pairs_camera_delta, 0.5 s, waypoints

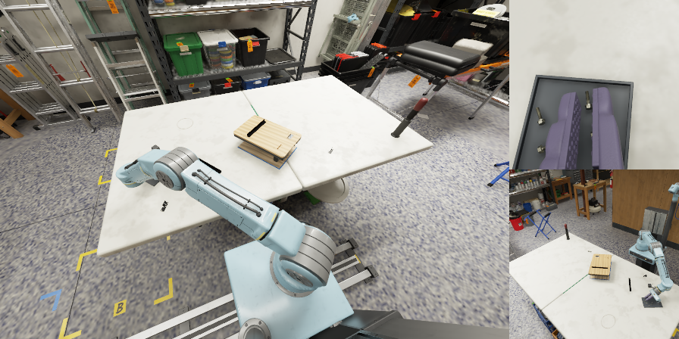R -442 -32 842, 17 -27 95, 98 16 -13, 11. Base. Camera 676, 0 -62 -78

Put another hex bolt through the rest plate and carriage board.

position x=-1 y=+6 z=+7 rotation rx=+0.0 ry=-0.1 rz=+0.0 | base forward=+0 left=+0 turn_left=+0.0
